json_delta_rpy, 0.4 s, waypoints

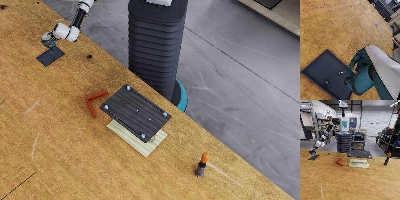R 255 -605 48, 1 -3 -100, -32 -95 3, 0, tips 18 37 106, 19 57 107, 7 44 70, -10 41 62, -21 40 56. Base. Camera 1633 256 1703, -57 -9 -81, -23 97 5

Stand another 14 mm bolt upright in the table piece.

{"arm": {"position": {"x": -3.1, "y": -3.9, "z": -0.6}, "rotation": {"roll": -0.9, "pitch": 0.0, "yaw": 17.3}, "thumb": {"thumb_x": 0.0, "thumb_y": -1.0, "thumb_z": 0.5}, "index": {"index_x": 0.0, "index_y": 0.7, "index_z": 0.4}, "middle": {"middle_x": 0.0, "middle_y": 0.1, "middle_z": 2.9}, "ring": {"ring_x": 0.0, "ring_y": 0.0, "ring_z": 3.0}, "little": {"little_x": -0.1, "little_y": -0.1, "little_z": 3.0}}}
